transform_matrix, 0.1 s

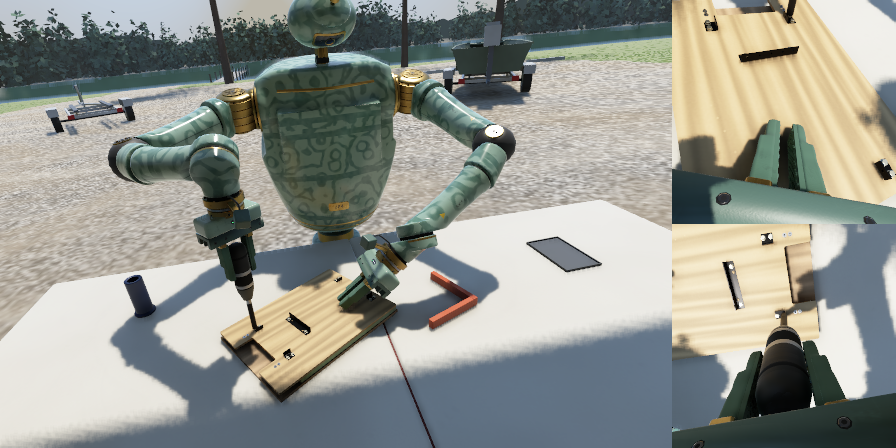R 513 -244 171, 1 0 -100, 61 -79 1, 35. L 488 -48 36, 4 -79 -61, -100 -5 0, 10. Base. Camera 1126 -124 534, -89 10 -44, 15 98 -9
right matrix: 0.792 0.611 0.011 0.513 0.611 -0.792 0.001 -0.244 0.009 0.006 -1.000 0.171; gripper: 0.035
left matrix: 0.027 -0.999 0.041 0.488 -0.608 -0.048 -0.793 -0.048 0.794 -0.004 -0.608 0.036; gripper: 0.010
base: 0.000 0.000 0.000

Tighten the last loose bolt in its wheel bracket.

right matrix: 0.792 0.611 0.016 0.513 0.611 -0.792 0.000 -0.244 0.012 0.009 -1.000 0.167; gripper: 0.000
left matrix: 0.027 -0.999 0.038 0.487 -0.612 -0.046 -0.790 -0.048 0.790 -0.002 -0.613 0.032
